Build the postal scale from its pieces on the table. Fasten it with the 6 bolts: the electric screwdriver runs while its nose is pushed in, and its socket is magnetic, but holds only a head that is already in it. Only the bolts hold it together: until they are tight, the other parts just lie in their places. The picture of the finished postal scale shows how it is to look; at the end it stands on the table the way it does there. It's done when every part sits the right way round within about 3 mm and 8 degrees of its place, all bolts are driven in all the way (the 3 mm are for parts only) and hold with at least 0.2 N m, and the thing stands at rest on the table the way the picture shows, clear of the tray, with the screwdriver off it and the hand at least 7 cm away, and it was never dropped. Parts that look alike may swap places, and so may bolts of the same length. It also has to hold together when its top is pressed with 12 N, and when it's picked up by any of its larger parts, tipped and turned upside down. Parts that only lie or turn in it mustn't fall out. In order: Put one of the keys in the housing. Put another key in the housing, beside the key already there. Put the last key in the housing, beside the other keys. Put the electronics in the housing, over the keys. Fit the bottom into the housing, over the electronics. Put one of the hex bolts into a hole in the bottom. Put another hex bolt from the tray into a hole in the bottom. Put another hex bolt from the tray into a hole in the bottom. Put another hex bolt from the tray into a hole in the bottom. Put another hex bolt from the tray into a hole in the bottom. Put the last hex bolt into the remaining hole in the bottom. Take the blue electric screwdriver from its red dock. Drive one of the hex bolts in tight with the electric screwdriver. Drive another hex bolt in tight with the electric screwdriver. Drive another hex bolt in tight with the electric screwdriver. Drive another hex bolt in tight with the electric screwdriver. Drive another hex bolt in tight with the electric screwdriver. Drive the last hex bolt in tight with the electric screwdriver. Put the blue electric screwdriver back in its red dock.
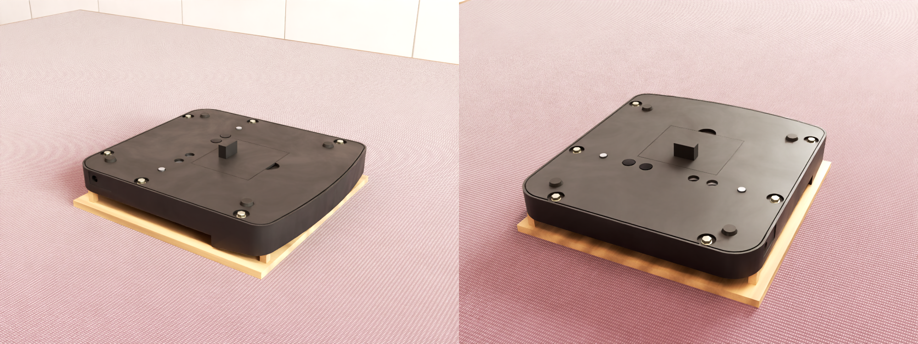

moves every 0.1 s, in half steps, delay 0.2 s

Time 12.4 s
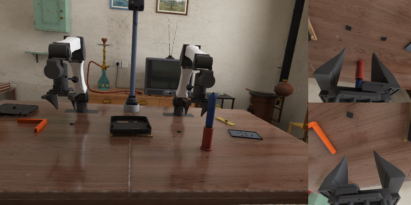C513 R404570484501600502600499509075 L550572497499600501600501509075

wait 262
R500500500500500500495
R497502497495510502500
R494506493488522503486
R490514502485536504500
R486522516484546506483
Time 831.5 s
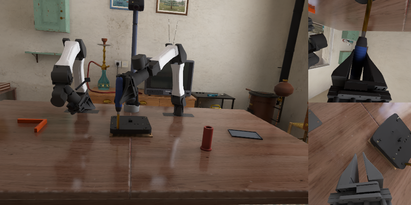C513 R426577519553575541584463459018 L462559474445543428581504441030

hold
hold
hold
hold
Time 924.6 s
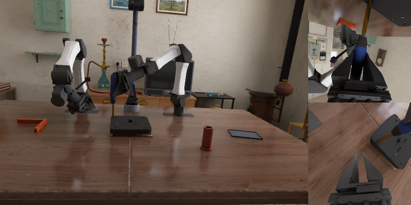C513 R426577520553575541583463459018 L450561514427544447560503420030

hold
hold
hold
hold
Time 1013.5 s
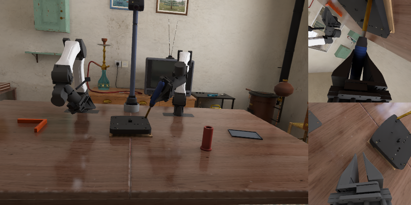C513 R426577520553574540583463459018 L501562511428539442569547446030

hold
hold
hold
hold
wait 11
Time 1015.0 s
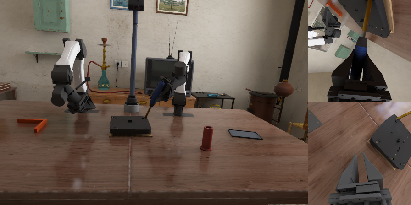C513 R426577520553574540583463459018 L501562511428539442569547446030

hold
hold
hold
hold
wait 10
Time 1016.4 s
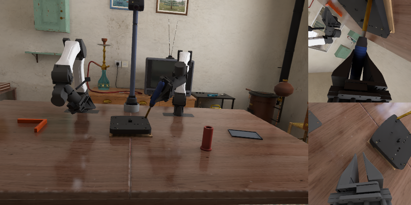C513 R426577520553574540583463459018 L501562511428539442569547446030

hold
hold
hold
hold
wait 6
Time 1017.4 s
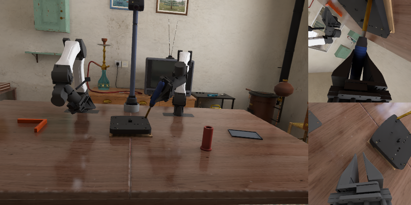C513 R426577520553574540583463459018 L501562511428539442569548446030

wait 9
L494470489487502505500
L498456484483500503500
L503442479480498500500
L506434472476494496500
L507430459473490488500
L511430441468482479500
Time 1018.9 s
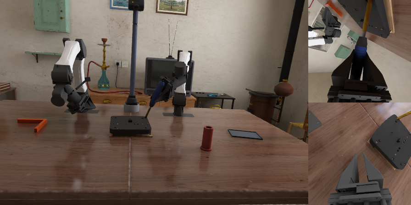C513 R426577520553574540583463459018 L501562511428539442569547446030

L510426423462476472500
L501412409452474470500
L494404401448472468500
L484404403447474468500
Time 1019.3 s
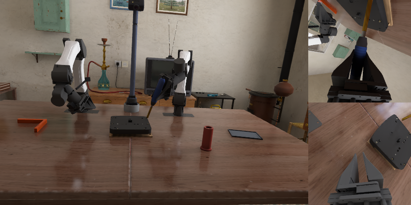C513 R426577520553574540583463459018 L502556505437541434578534447030

L473406412448476470500
L468414425451482478500
L468432440457486483500
L477456457467490490500
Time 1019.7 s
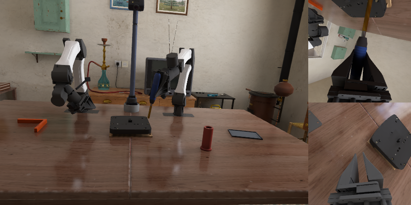C513 R426577520553574540583463459018 L498553498448542426585516450030

L484472467475492493500
L491472472
L492470474479496504500
L493468477
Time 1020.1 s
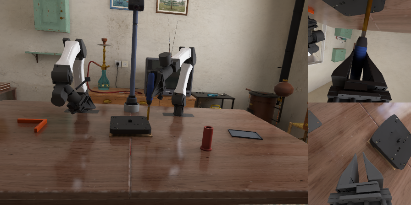C513 R426577520553574540583463459018 L496555496454543422587505452030

hold
hold
hold
hold
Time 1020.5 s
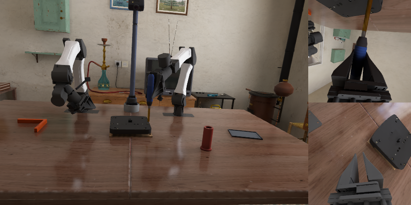C513 R426577520553574540583463459018 L496556495456543421588504453030

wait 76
L490448478480500511500
L489436480476500515500
L492430479475500517500
L492428479474500519500
L495432482473500521500
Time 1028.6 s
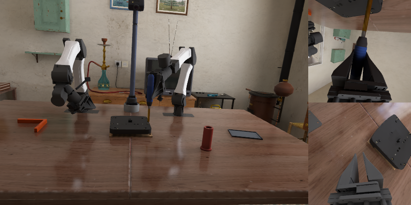C513 R426577520553574540583463459018 L496556495456543421588504453030

L498438484
L500446485
L499450487477498516500
L495450482479498513500
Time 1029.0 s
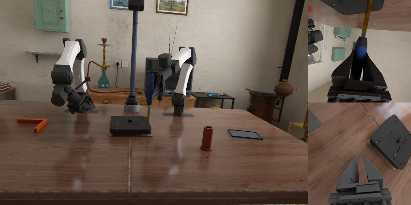C513 R426577520553574540583463459018 L497555495455540420588505453030

L491448481481500509500
L488446477482500507500
L484446477
L484448477482500505500
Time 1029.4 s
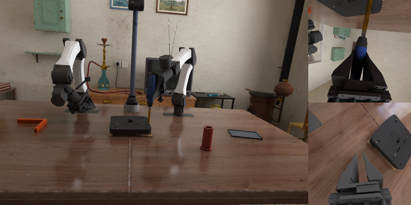C513 R426577520553574540583463459018 L497557495455540420588505453030

L483448475
L483448475482500505500
L480446476482500505500
L480442476482502505500
hold
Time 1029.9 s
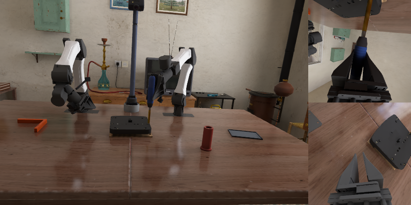C513 R426577520553574540583463459018 L497558495456542421588505453030

L483442475
hold
L484450477484500506500
L487460481487500505500
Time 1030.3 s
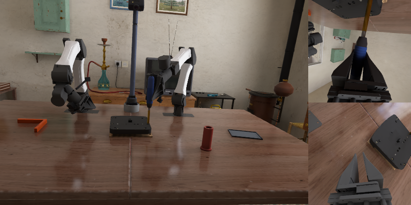C513 R426577520553574540583463459018 L496558495456542421588504453030

L490470483489500504500
L495478487492498503500
L500482491493498501500
L503486497
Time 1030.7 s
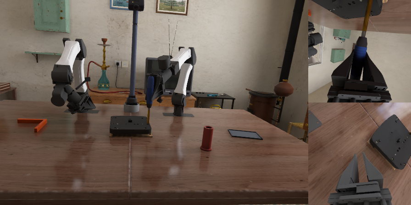C513 R426577520553574540583463459018 L496558495456543421588504453030

L504488500
L505488502496498500500
L501484498495500502500
L491480490
L488478488494502504500
L485478485
hold
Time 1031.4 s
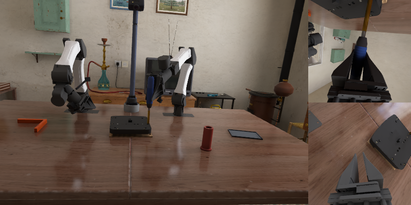C513 R426577520553574540583463459018 L496558495456543421588504453030

L488478484
hold
hold
hold
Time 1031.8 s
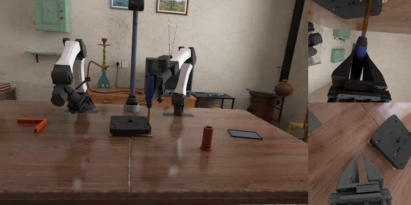C513 R426577520553574540583463459018 L496558495456543421588504453030

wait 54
L490480487494500504500
hold
hold
hold
hold
hold
hold
hold
hold
hold
hold
hold
hold
hold
hold
hold
hold
hold
hold
hold
hold
hold
hold
hold
hold
hold
L489484491494506504500
L484498502497518503500
L478512514499534502500
L473518525503548503500
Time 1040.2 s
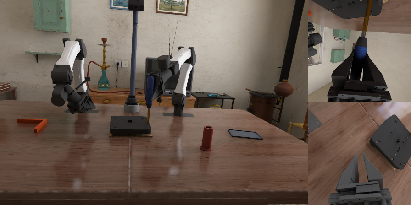C513 R426577520553574540583463459018 L496558495455543421588504452030

L472520534507560505500
L469510535507570505500
L470504537506578507500
L476506540508584506500
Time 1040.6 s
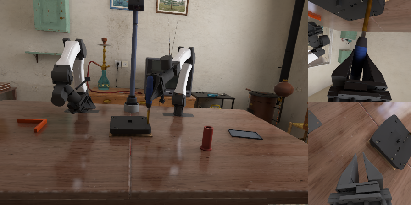C513 R426577520553574540583463459018 L495558496442542431578504437030

L484508541509584504500
L491510540511584505500
L496510540511580505500
L499508532510572507500
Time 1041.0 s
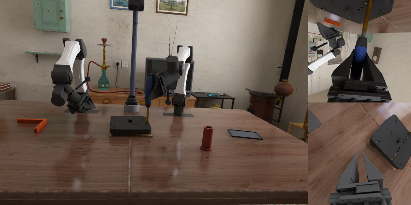C513 R426577520553574540583463459018 L494558497422542454553505415030

L500504529508564506500
L501502522507554505500
L500498509502542505500
L503496484497526503500
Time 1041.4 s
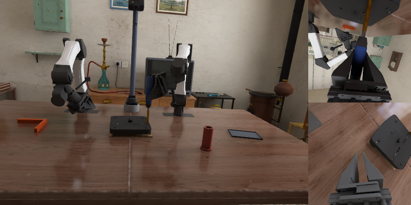C513 R426577520553574540583463459018 L494558498411542482524508403030

L503492464491510500500
L502488466489496500500
L501484472487482499500
L505482469486468498500
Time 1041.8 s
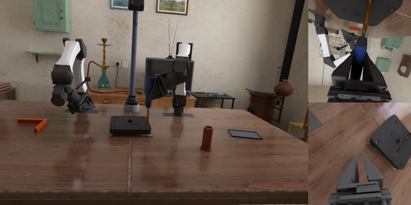C513 R426577520553574540583463459018 L493558497410541488517509402030

L508480466486454498500
L514480464487438499500
L517482462489428500500
L518482464488418501500
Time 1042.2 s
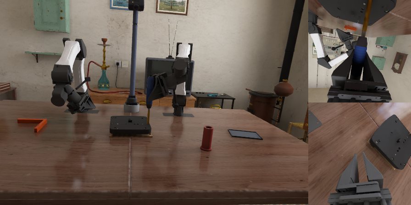C513 R426577520553574540583463459018 L494558495413543474531507405030

L519478467488414501500
L518480473490414502500
L519482478491418505500
L516482483491424505500
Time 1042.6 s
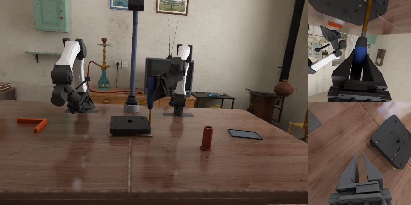C513 R426577520553574540583463459018 L496559495427544448560505420030

L511482490490432507500
L508482492491444505500
L502486495493454506500
L495492496495466507500
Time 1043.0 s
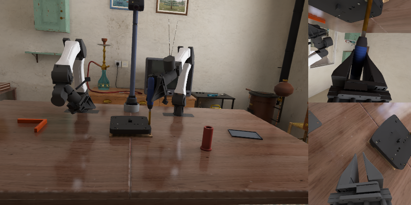C513 R426577520553574540583463459018 L496559495445543428580503441030

L490498498498478505500
L488500501
hold
hold
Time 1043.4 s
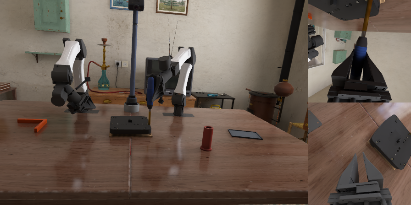C513 R426577520553574540583463459018 L496559495456543421587501451030

hold
hold
hold
hold
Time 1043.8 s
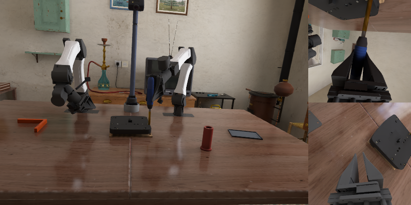C513 R426577520553574540583463459018 L497559494457543420588501453030

hold
hold
hold
hold
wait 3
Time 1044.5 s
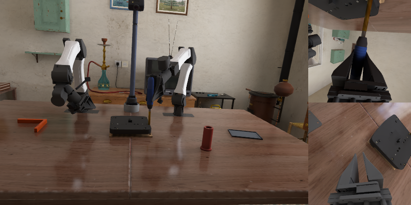C513 R426577520553574540583463459018 L496559494457543420588502453030

hold
hold
hold
hold
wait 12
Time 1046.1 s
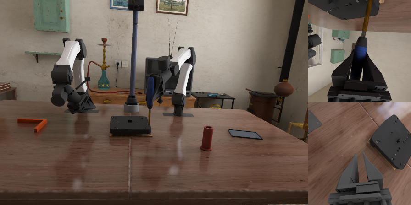C513 R426577520553574540583463459018 L496559494457543420588501453030

hold
hold
hold
hold
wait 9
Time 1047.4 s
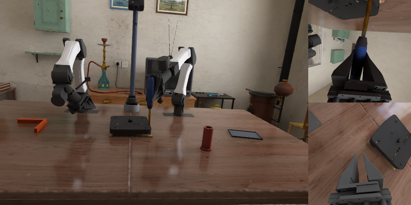C513 R426577520553574540583463459018 L496559494457543420588501453030

hold
hold
hold
hold
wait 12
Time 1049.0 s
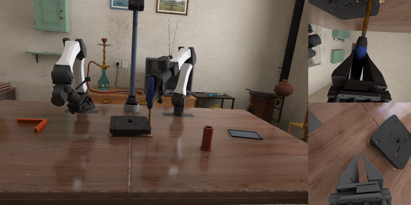C513 R426577520553574540583463459018 L496559494457543420588501453030

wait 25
L489498504
L486472498494502508500
L482434492484502512500
L481420489481502513500
L481414489
L480410491483504514500
L478406490482504516500
L478404490
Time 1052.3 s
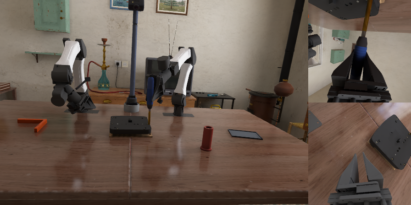C513 R426577520553574540583463459018 L496559495457543420588501453030

L478404490479504517500
L479404488479504517500
L481406489479504517500
L481410489
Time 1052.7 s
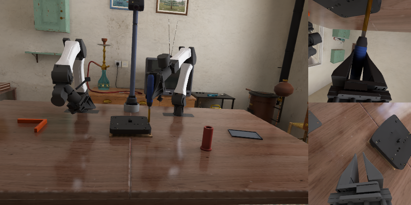C513 R426577520553574540583463459018 L496555495457543421588503453030

hold
hold
hold
hold
